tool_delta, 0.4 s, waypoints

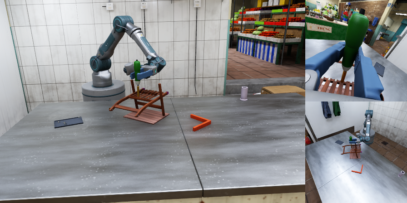R -111 286 1275, -55 8 -83, -84 0 55, 25. Base. Camera 534, -1 32 95, 100 3 0

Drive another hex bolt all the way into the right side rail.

R496500500500500500475
